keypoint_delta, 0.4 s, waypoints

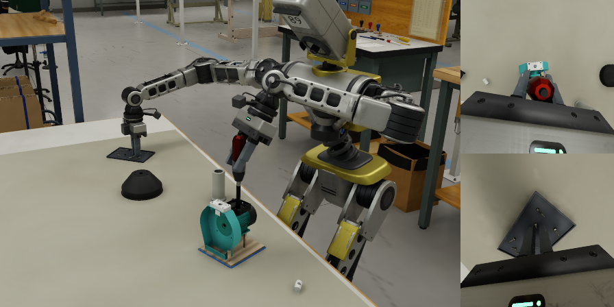R -336 709 1739, 1 100 1, 53 0 -85, 10. L 14 482 1119, -46 86 -24, -46 0 89, 30. Base. Camera 724, 0 38 93, 100 -1 0

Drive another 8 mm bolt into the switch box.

R500500500505500492495500508 L499504501507502491497501509 B500500500
